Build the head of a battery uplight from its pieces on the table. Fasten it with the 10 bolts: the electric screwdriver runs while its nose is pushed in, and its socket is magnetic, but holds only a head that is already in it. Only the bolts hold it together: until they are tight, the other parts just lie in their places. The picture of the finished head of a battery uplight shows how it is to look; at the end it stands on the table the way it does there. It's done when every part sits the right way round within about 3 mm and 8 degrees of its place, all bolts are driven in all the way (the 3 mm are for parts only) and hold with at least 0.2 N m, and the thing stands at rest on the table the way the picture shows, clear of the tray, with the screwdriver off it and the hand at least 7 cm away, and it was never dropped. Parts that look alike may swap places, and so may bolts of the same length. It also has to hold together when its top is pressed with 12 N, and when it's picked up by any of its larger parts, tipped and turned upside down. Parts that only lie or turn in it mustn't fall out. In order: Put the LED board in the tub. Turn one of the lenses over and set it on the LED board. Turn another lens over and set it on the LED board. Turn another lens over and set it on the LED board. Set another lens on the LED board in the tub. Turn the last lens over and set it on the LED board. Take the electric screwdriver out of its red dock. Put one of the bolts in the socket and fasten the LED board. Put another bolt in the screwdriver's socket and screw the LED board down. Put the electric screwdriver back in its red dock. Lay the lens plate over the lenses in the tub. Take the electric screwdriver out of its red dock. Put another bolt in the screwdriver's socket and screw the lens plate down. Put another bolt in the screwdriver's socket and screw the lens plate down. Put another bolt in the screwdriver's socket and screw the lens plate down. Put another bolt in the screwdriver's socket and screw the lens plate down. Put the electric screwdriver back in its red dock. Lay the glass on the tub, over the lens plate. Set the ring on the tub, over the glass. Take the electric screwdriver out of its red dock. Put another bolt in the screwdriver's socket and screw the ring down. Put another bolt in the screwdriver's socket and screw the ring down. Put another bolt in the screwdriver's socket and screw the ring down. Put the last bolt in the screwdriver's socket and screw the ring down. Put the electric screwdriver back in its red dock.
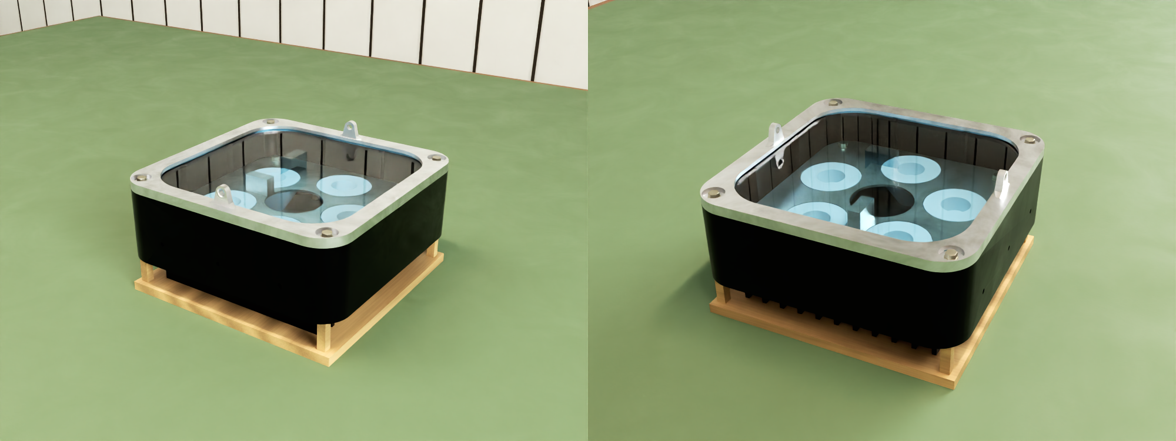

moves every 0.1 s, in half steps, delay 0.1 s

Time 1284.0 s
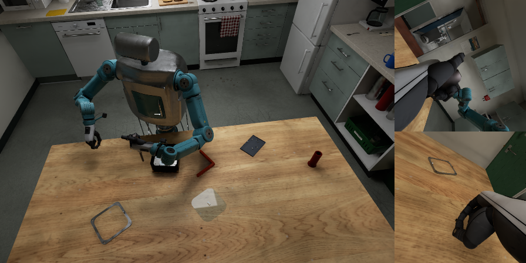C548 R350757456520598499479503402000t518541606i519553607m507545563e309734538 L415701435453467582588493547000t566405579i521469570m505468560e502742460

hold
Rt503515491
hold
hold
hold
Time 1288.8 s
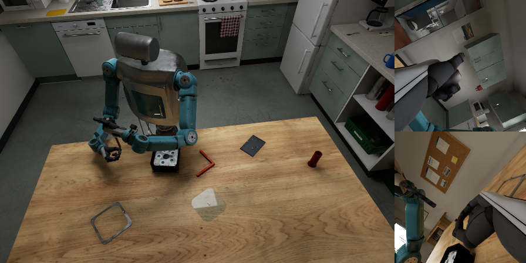C548 R391748435598480502501497400000t518541606i519553608m507545563e350759529 L388683446467468589594493533000t566405579i521469569m505468560e478734449

R498504500500500498500 L491492504
hold
R502500500
hold
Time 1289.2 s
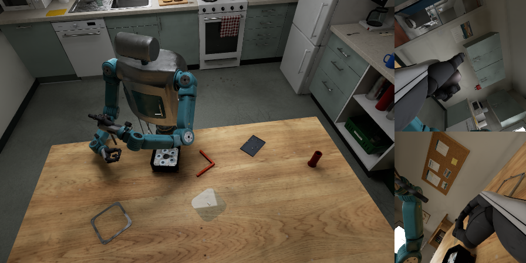C548 R390749434598478502501497400000t518541606i519553608m507545563e349759529 L385680447468467589595492531000t566405579i521469569m505468560e475732448

hold
L500500500
hold
hold
hold
hold
Ri504484486
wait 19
L498504500498496500500
Rt502514492 L496510499498488500500
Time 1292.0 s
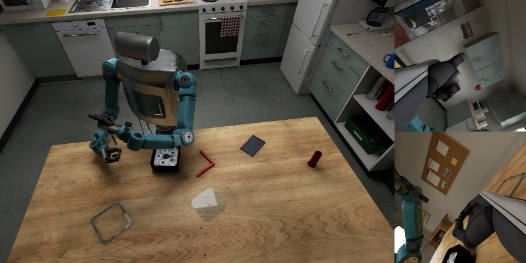C548 R391749435598478502501497400000t518541606i519553607m507545563e349759529 L385680447468467589595492532000t566405579i521469569m505468560e475732448

L492522498500474500500
L487536495500460500500
L487542495498458500500
L488542497498466500500e537526524
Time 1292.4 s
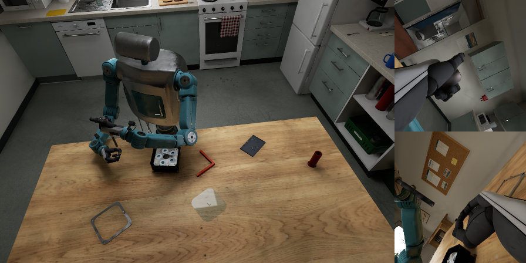C548 R391749435598478502501497400000t518541606i519553607m507545563e349759529 L382685446452467581587492549000t566405579i521469569m505468560e480737451

L492538498500478502500
L496532499500488500500
L500522500
L500516500
